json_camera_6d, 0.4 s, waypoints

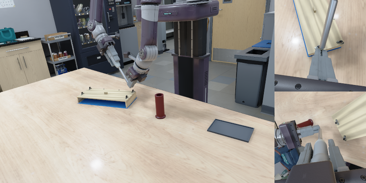R -113 -154 1057, 49 85 -17, -45 42 79, 36. L -32 -35 1024, -35 56 75, 74 -33 59, 2. Base. Camera 487, -10 -92 -39
{"right": {"position": [-0.113, -0.154, 1.057], "rotation": [-0.747, 0.310, -0.588, -0.450, 0.417, 0.790], "gripper": 0.036}, "left": {"position": [-0.032, -0.035, 1.024], "rotation": [-0.580, -0.759, 0.296, 0.736, -0.332, 0.590], "gripper": 0.002}, "base": [0.000, 0.000, 0.000]}

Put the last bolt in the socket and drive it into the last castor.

{"right": {"position": [-0.111, -0.153, 1.057], "rotation": [-0.850, 0.427, -0.308, -0.186, 0.303, 0.935], "gripper": 0.000}, "left": {"position": [-0.032, -0.036, 1.024], "rotation": [-0.579, -0.760, 0.295, 0.736, -0.332, 0.590], "gripper": 0.000}, "base": [0.000, 0.000, 0.000]}
